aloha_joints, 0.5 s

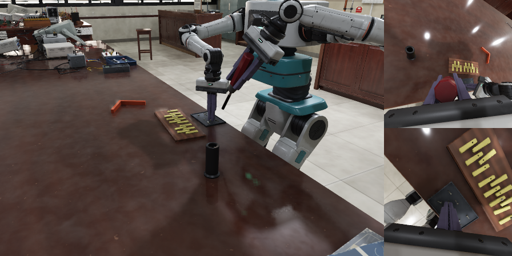R joints 78 12 -97 98 -103 82 44, 382 9 15, 0 -1 -100, 69 -72 0, 2. L joints 85 82 -71 122 -79 69 -129, 446 261 240, 38 -42 -83, 7 -88 47, 33. Torso joints 322. Base. Camera 973 1037 489, -40 -82 -40, -90 44 0
[1.480, 1.423, -1.232, 2.129, -1.377, 1.198, -2.258, 0.26, 1.362, 0.205, -1.700, 1.708, -1.795, 1.440, 0.765, 0.01, 0.322, 0.000, 0.000, 0.000]

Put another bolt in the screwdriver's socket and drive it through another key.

[1.482, 1.417, -1.229, 2.138, -1.382, 1.199, -2.241, 0.00, 1.410, 0.252, -1.670, 1.778, -1.772, 1.443, 0.617, 0.00, 0.322, 0.000, 0.000, 0.000]
